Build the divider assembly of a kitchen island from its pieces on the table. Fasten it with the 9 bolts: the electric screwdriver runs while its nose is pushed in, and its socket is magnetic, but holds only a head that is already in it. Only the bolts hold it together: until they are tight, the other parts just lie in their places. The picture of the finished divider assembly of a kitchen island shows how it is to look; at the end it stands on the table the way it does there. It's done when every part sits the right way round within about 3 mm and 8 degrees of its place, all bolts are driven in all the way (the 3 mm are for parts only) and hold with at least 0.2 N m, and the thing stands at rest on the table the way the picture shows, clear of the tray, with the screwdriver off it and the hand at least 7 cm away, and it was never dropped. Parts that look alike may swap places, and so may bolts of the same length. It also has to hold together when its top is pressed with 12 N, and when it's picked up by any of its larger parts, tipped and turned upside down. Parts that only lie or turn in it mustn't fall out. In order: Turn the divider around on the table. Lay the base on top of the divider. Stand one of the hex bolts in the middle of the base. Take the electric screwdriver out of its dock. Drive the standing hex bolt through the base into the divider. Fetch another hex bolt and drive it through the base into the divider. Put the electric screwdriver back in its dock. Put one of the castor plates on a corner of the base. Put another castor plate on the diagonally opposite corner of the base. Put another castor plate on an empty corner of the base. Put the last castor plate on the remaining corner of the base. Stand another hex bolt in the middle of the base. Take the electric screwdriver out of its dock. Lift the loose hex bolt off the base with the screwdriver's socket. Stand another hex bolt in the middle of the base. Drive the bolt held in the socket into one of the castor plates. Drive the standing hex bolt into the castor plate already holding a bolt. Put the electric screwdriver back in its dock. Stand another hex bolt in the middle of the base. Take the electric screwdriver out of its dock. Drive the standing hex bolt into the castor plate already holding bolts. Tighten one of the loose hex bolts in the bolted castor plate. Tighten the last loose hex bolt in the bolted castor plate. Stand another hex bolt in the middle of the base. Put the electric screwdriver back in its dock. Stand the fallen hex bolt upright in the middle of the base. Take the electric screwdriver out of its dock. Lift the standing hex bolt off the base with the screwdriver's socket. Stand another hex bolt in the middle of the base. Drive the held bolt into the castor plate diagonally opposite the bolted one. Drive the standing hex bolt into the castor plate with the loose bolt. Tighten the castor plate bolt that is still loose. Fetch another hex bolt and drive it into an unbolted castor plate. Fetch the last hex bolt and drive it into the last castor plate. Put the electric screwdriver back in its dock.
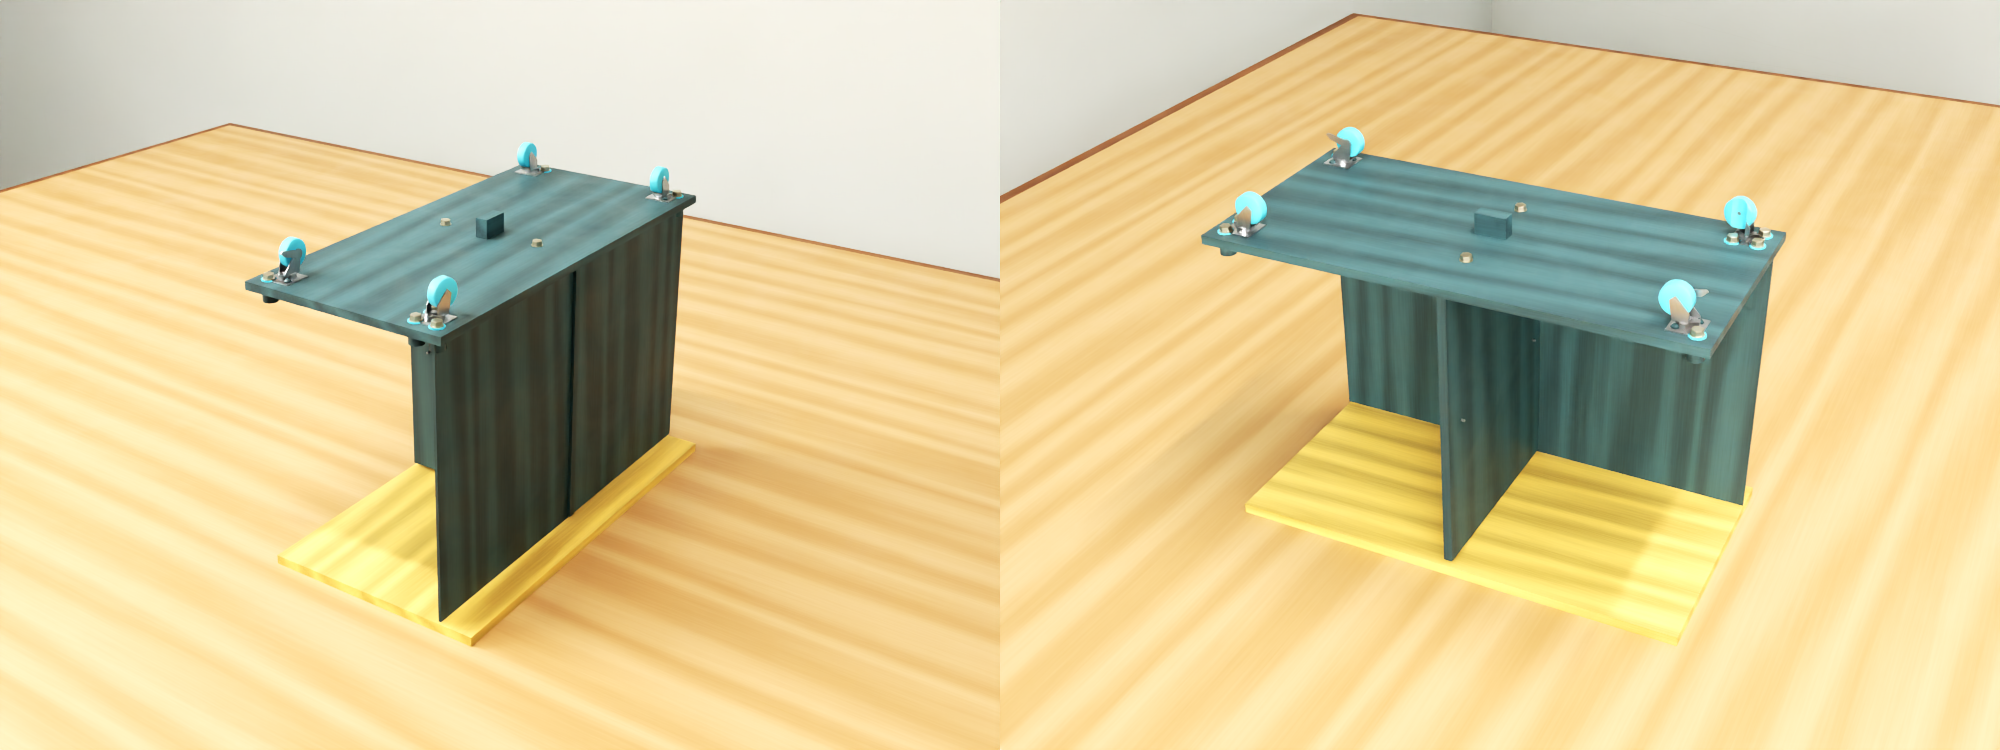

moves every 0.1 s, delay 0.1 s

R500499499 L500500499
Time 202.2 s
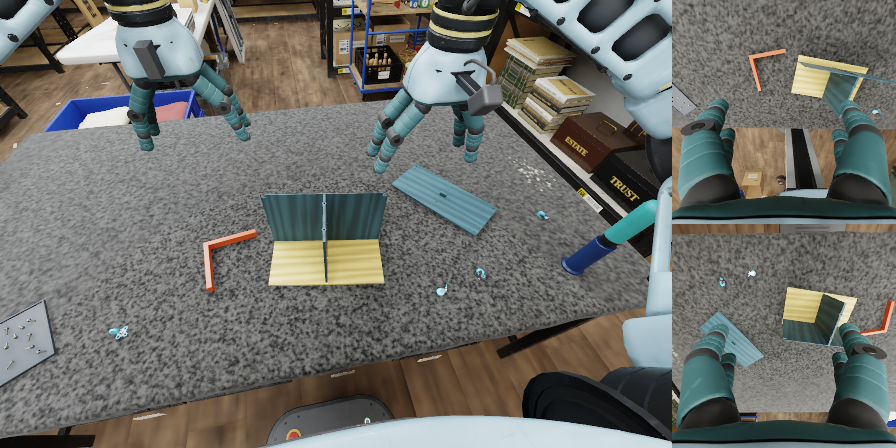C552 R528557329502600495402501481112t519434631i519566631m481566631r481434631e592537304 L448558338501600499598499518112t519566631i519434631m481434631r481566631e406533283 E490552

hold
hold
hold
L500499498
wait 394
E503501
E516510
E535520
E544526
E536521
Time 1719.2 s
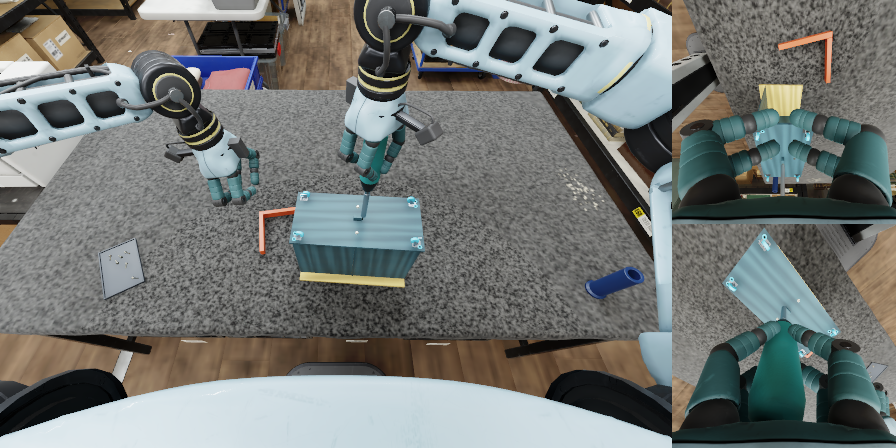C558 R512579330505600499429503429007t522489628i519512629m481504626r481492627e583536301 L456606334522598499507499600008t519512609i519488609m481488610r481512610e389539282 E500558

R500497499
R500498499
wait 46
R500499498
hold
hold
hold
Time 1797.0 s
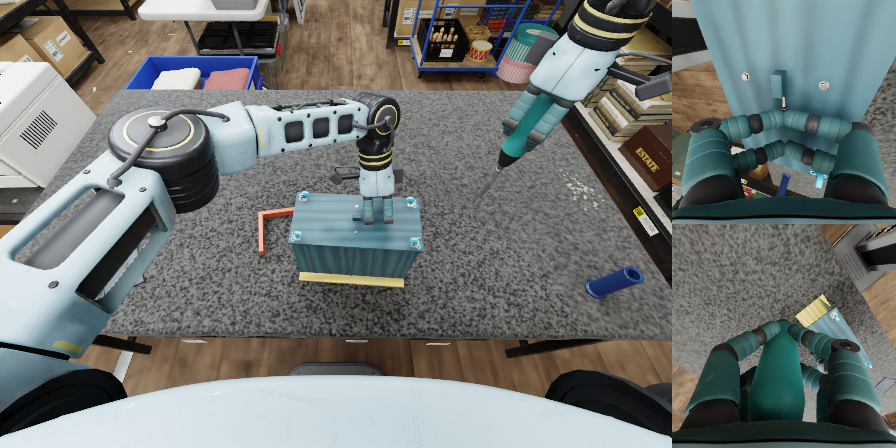C558 R569568334505600499430503428006t522489628i519512629m481504626r481492627e614538276 L522624329515593468509531595000t519506609i519494608m481495609r481506609e452554305 E500558

L499493498
L500490498i500504497m500505497r500495497
L503487498t500497498i500505496m500506496r500494496
L508486498i500506496
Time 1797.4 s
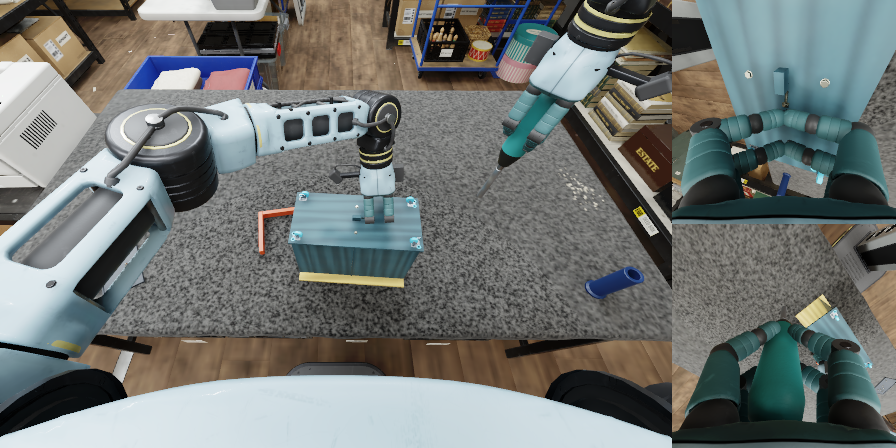C558 R569568334505600499430503428006t522489628i519512629m481504626r481492627e614538276 L522623329515594468509531595000t519506609i519494609m481495609r481507609e451553305 E500558

L514487498
L515489499
L511493498
hold
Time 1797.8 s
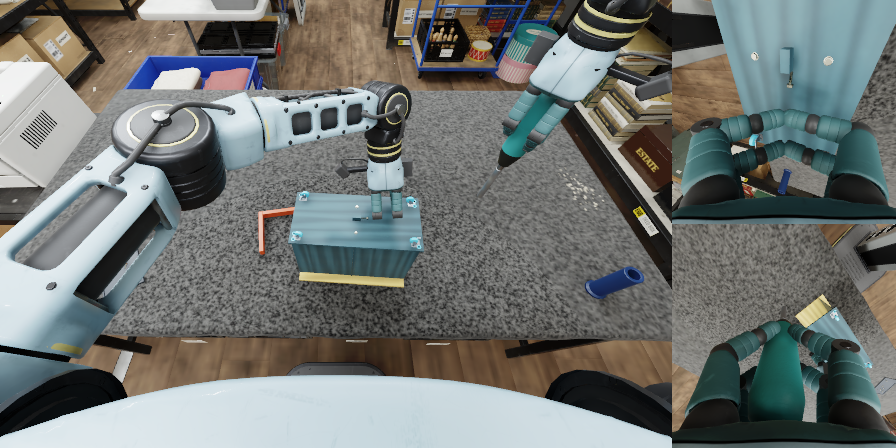C558 R569568334505600499430503428006t522489628i519512629m481504626r481492627e614538276 L526619329515593468509531595000t519506609i519494608m481495609r481507609e455552304 E500558

hold
hold
hold
hold
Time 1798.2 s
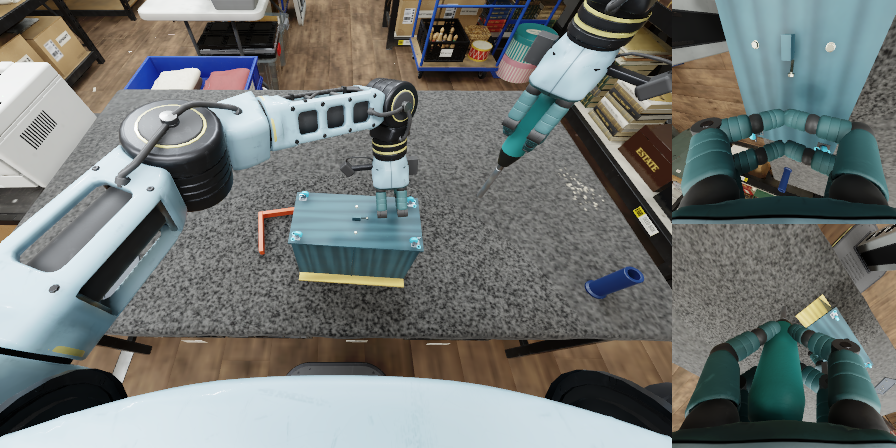C558 R569568334505600499430503428006t522489628i519512629m481504626r481492627e614538276 L527618329515593468509531595000t519506609i519494608m481495609r481507609e457552304 E500558

hold
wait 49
L498500499
L495503499508500500500t500498498i500504497m500504496r500495496
L490507497518500499500t500501499i500500499m500500498r500499498
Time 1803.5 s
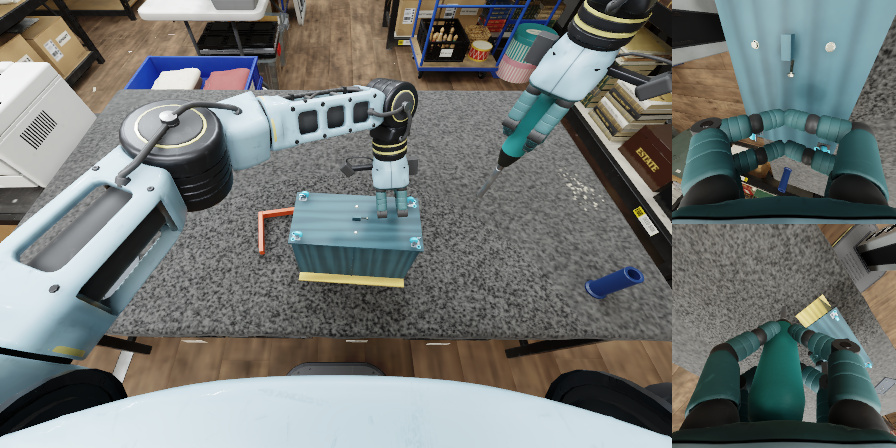C558 R569568334505600499430503428006t522489628i519512629m481504626r481492627e614538276 L527618329515594468509531595000t519506609i519494608m481495609r481507609e457552304 E500558

L487510496525500499500t500506500i500494500m500494500r500505500
L486510496527500498500m500493500
L489507496520500498500t500504501i500495501r500505501
hold
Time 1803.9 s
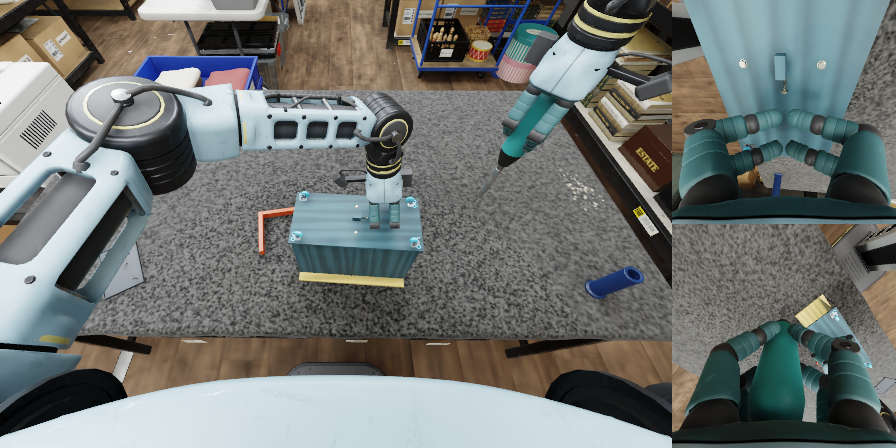C558 R569568334505600499430503428006t522489628i519512629m481504626r481492627e614538276 L524622330515599493509506599005t519511608i519490608m481490609r481510609e448547306 E500558

hold
hold
hold
hold
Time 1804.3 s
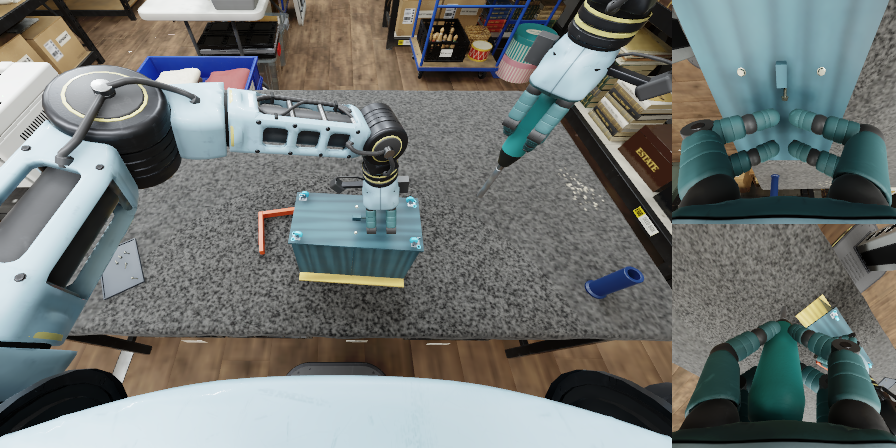C558 R569568334505600499430503428006t522489628i519512629m481504626r481492627e614538276 L523622330516599499509499600007t519512609i519488609m481488609r481512609e444545306 E500558

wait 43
L498500499
L497503499
L496505499501500500500
L495506499
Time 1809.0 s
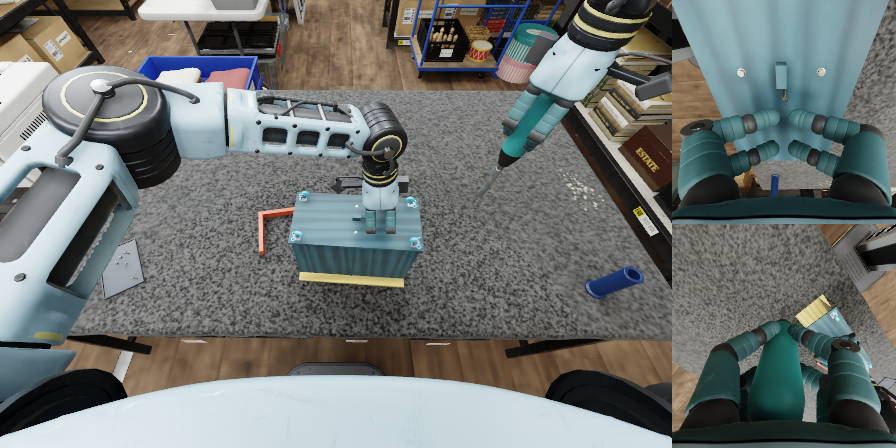C558 R569568334505600499430503428006t522489628i519512629m481504626r481492627e614538276 L523623330516599499509500600007t519512609i519488609m481488609r481512609e444545306 E500558

L496505499
hold
L498501499
hold
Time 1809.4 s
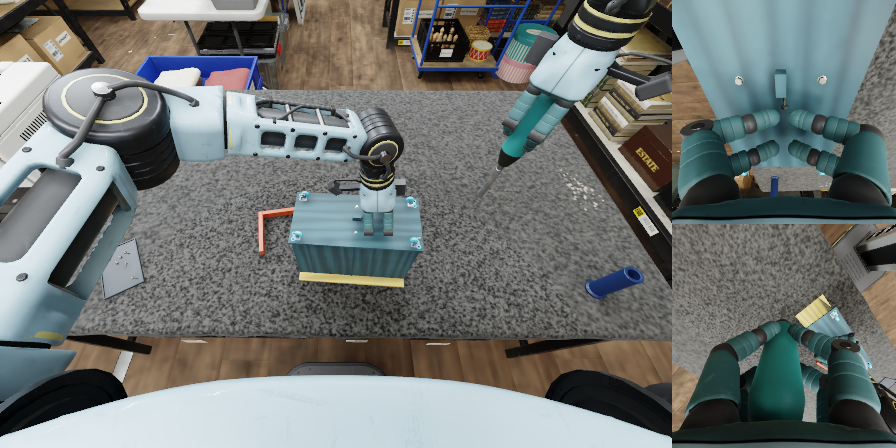C558 R569568334505600499430503428006t522489628i519512629m481504626r481492627e614538276 L522624330516599500509499600007t519512609i519488609m481488609r481512609e444545306 E500558

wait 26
L498499499
hold
hold
hold
hold
hold
hold
hold
hold
hold
hold
hold
hold
hold
hold
hold
hold
hold
hold
hold
hold
hold
hold
hold
hold
Lt500498500i500502500m500502500r500497500
Lt500495500i500505500m500505500r500495500
Lt500495500r500495500
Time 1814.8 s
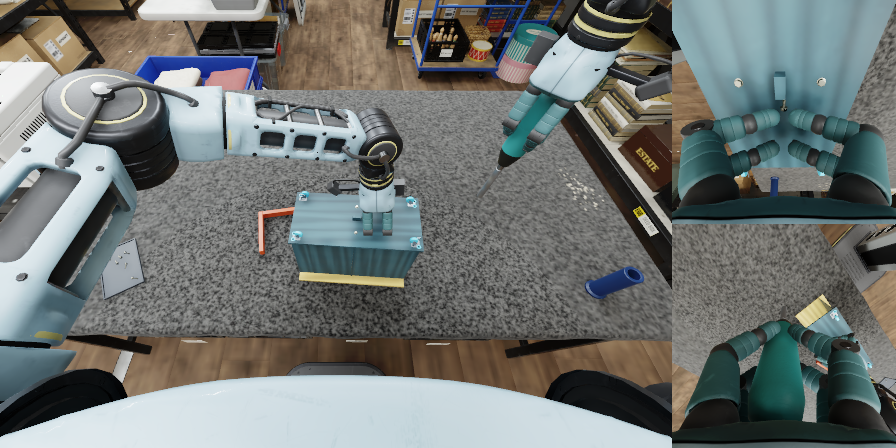C558 R569568334505600499430503428006t522489628i519512629m481504626r481492627e614538276 L522625330516599500509499600006t519511609i519489609m481488609r481511609e443545306 E500558

Lt500495500i500505500m500505500r500495500
Lt500496500i500504500m500505500r500496500
Lt500498499i500503499m500502499r500498499
Lt500498498i500504497m500503498r500497497
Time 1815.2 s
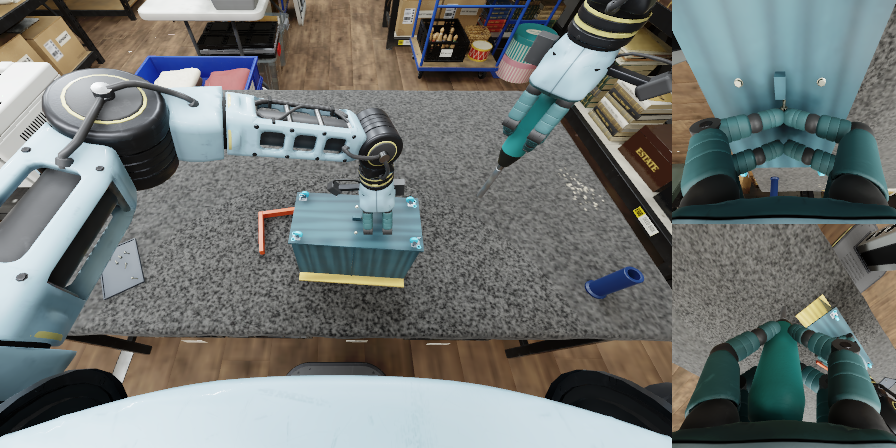C558 R569568334505600499430503428006t522489628i519512629m481504626r481492627e614538276 L522625330516599500509499600000t519506610i519493610m481493609r481507610e443545306 E500558

Lt500498498i500504497r500496497
hold
hold
hold
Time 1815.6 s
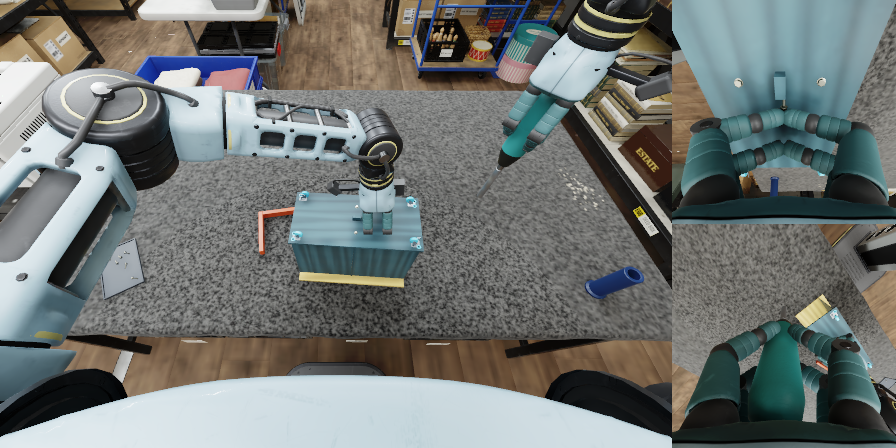C558 R569568334505600499430503428006t522489628i519512629m481504626r481492627e614538276 L522625330516599500509499600000t519506609i519493610m481494609r481506609e443545306 E500558

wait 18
Li500503498m500502499r500498499
Lt500499500i500501499m500501500r500499500
Lt500505500i500496500m500495500r500505500
Lt500506500i500494500r500506500
Lm500495500
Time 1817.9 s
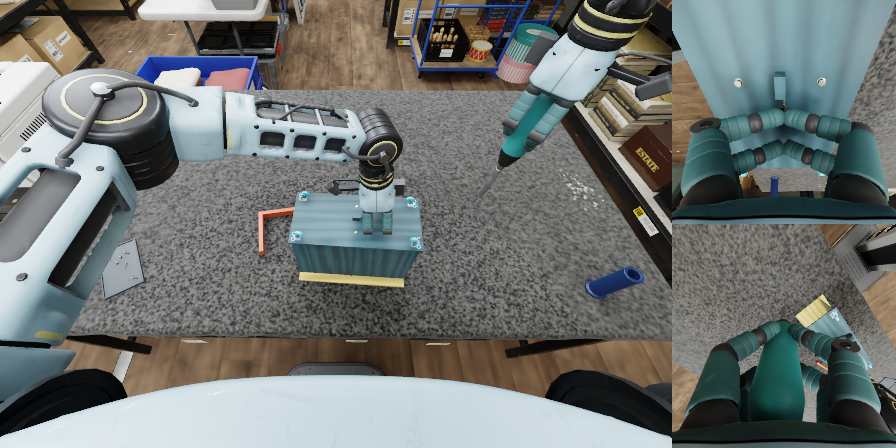C558 R569568334505600499430503428006t522489628i519512629m481504626r481492627e614538276 L522625330516599500509499600000t519507610i519493610m481493609r481507610e443545306 E500558

hold
hold
hold
hold
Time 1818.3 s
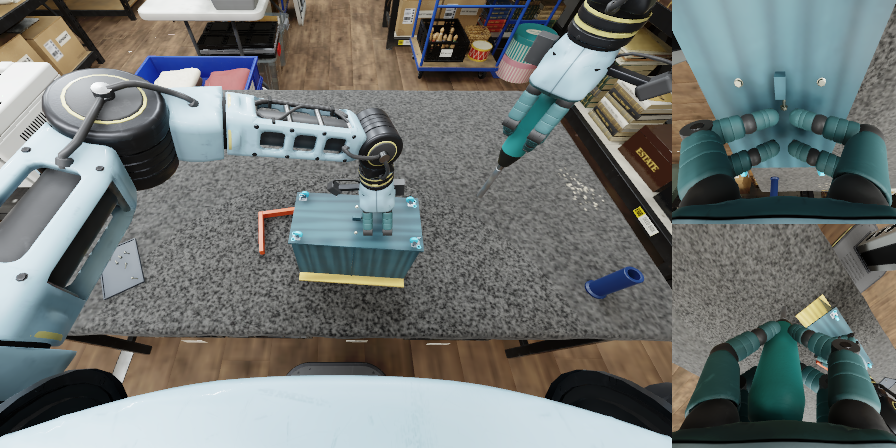C558 R569568334505600499430503428006t522489628i519512629m481504626r481492627e614538276 L522625330516599500509499600008t519512609i519488610m481488609r481512609e443545306 E500558

hold
hold
hold
hold
hold
hold
hold
hold
hold
hold
hold
hold
hold
hold
hold
hold
hold
L498500498
L497499498
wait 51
Lt500495500i500506500m500505500r500495500
hold
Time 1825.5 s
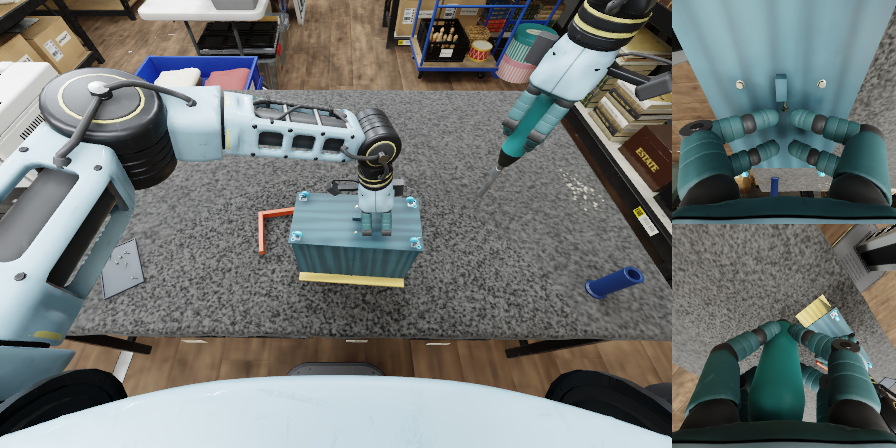C558 R569568334505600499430503428006t522489628i519512629m481504626r481492627e614538276 L521624330516599500509499600008t519512609i519488610m481488609r481512609e443545306 E500558

Lt500495500m500505500r500495500
Lt500495500i500505500m500505500r500495500
Lt500498499i500503498m500503498r500497498
Lt500498498i500503497m500503498r500497498
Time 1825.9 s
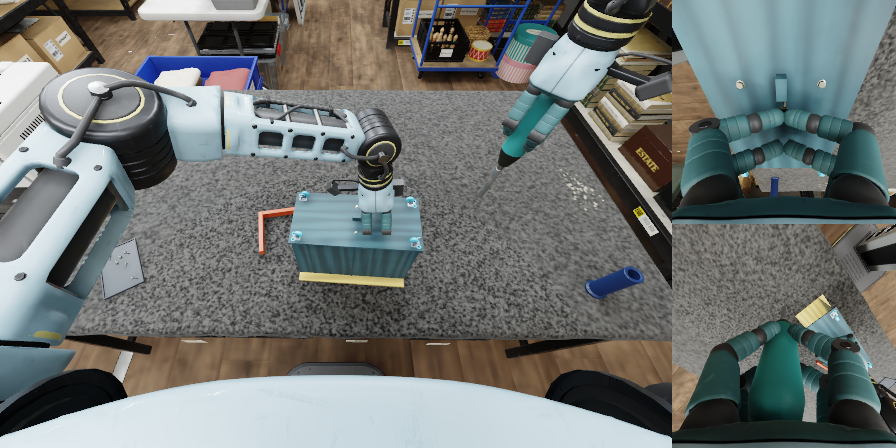C558 R569568334505600499430503428006t522489628i519512629m481504626r481492627e614538276 L521624330516599500509499600000t519507610i519493610m481493610r481507610e443545306 E500558

Lt500497498i500504497m500503498r500497498
Lm500503498r500497498
hold
hold
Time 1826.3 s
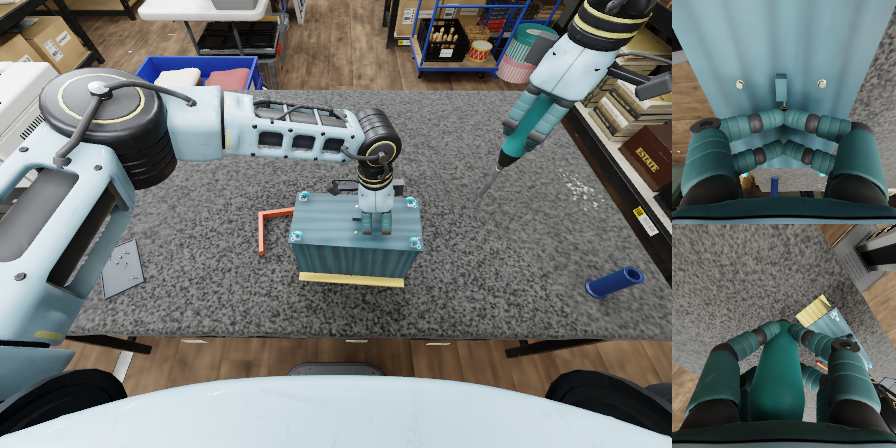C558 R569568334505600499430503428006t522489628i519512629m481504626r481492627e614538276 L521624330516599500509499600000t519506609i519493609m481494609r481506609e443545306 E500558

hold
hold
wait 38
Lt500497497i500506496m500505497r500495497
Lt500496497i500507495m500506496r500494496
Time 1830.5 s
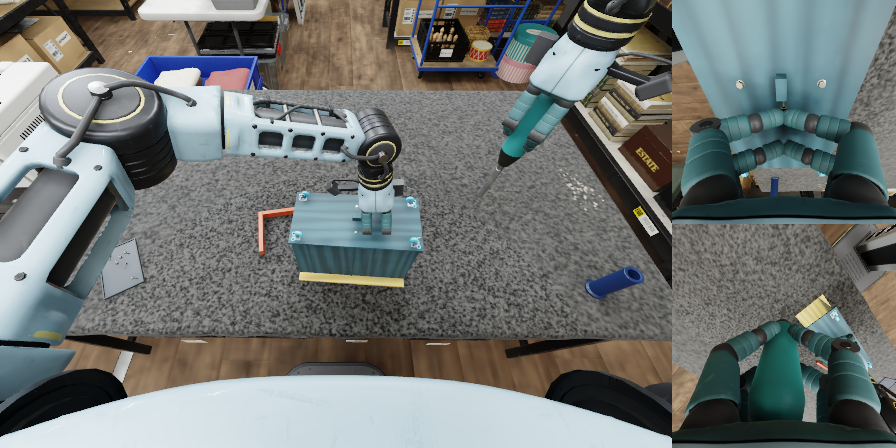C558 R569568334505600499430503428006t522489628i519512629m481504626r481492627e614538276 L521624330516599500509499600000t519506610i519493610m481494609r481506609e443545306 E500558

hold
L499498498m500506496
L498496498t500496497r500494496
L498494498
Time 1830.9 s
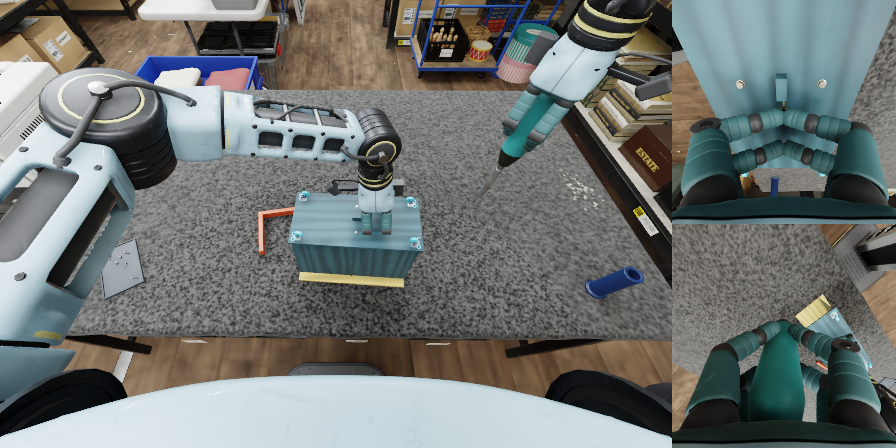C558 R569568334505600499430503428006t522489628i519512629m481504626r481492627e614538276 L521624330516599500509499600000t519506609i519493610m481494609r481506609e443545306 E500558

L500491499
L503488499
L508486499e509492499
L514486498
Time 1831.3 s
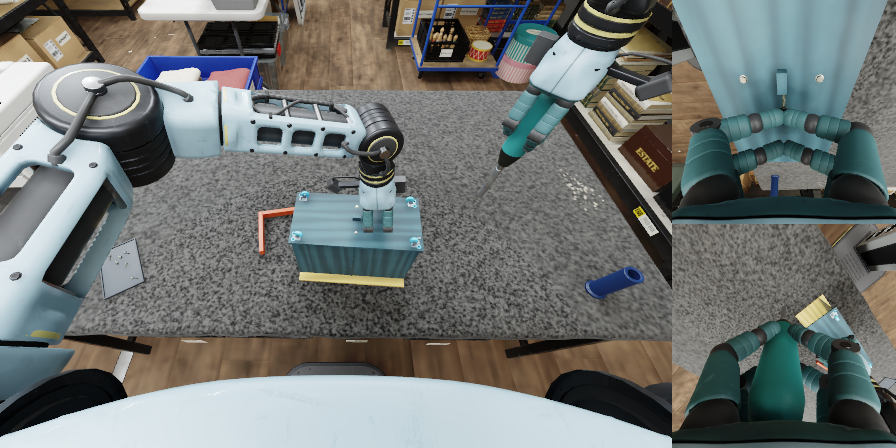C558 R569568334505600499430503428006t522489628i519512629m481504626r481492627e614538276 L522622330516599500509499600000t519506609i519493610m481494609r481506609e443544306 E500558

L516488497
hold
hold
hold
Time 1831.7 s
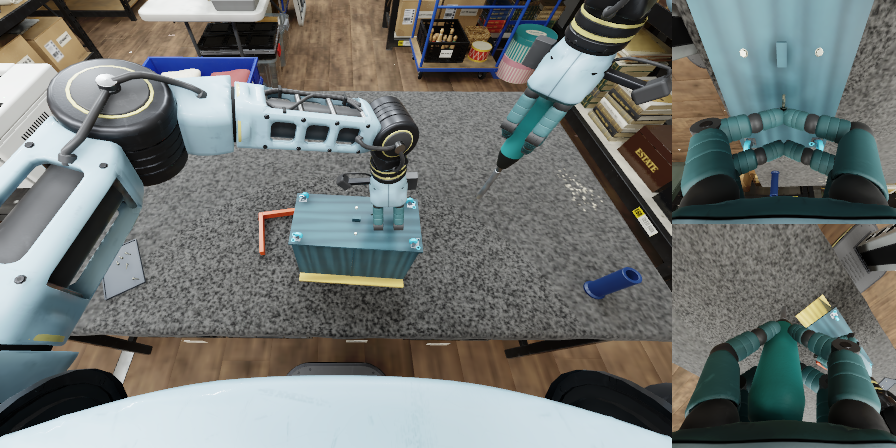C558 R569569334505600499430503428006t522489628i519512629m481504626r481492627e614539276 L526620329516599500509499600000t519506609i519493610m481494609r481506609e447543306 E500558

hold
hold
hold
hold
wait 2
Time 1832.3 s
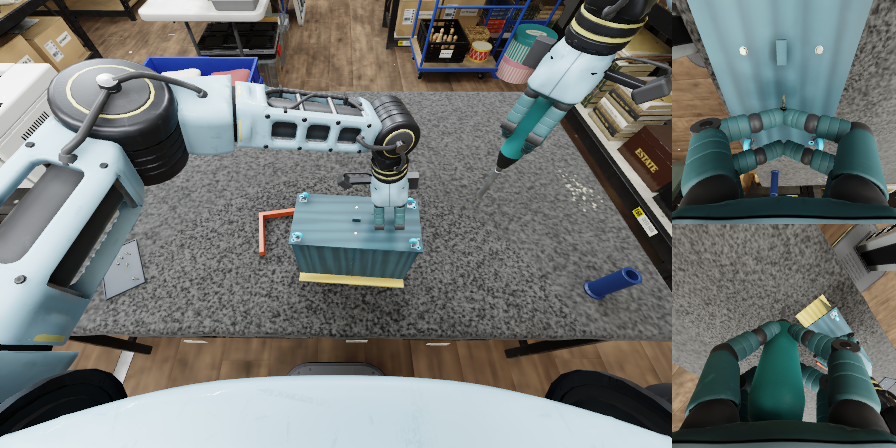C558 R569569334505600499430503428006t522489628i519512629m481504626r481492627e614539276 L527619329516599500509499600000t519506609i519493610m481494609r481506609e447543306 E500558

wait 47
L499499499500499499500
L496497499500499495500
L492495499499499490500
L488493498499499483500
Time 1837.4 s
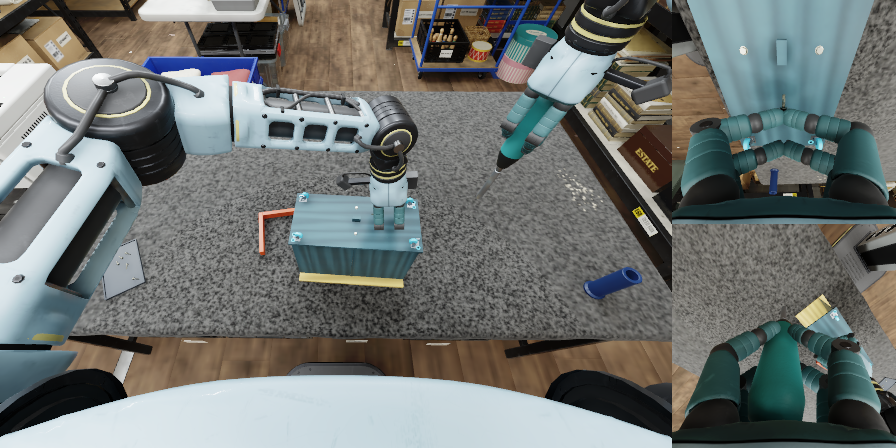C558 R569569334505600499430503428006t522489628i519512629m481504626r481492627e614539276 L526619330519598500508499600000t519506609i519493610m481494609r481506609e446543306 E500558

L484492498498499478500
L483492498498499475500
L484492499498499475500
L487494499498500479500
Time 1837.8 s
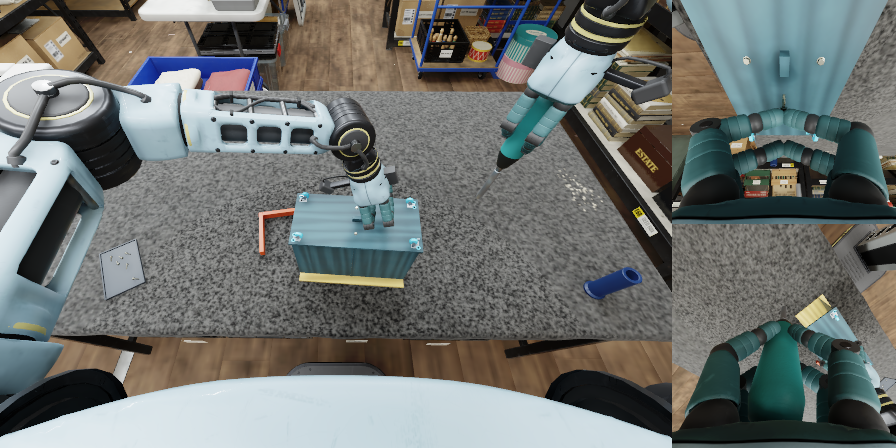C558 R569569334505600499430503428006t522489628i519512629m481504626r481492627e614539276 L523617329541591499507499600000t519506609i519493610m481494609r481506609e432545306 E500558

L490495499498500484500
L493497499499500490500
hold
hold
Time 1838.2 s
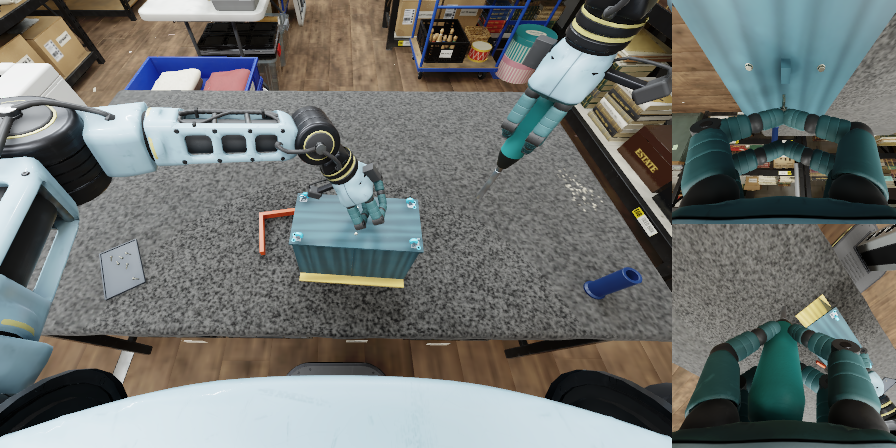C558 R569569334505600499430503428006t522489628i519512629m481504626r481492627e614539275 L521615329555583497506499600000t519506609i519493610m481494609r481506609e420550304 E500558

hold
hold
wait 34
L500501499499500494500
L502504498499500483500
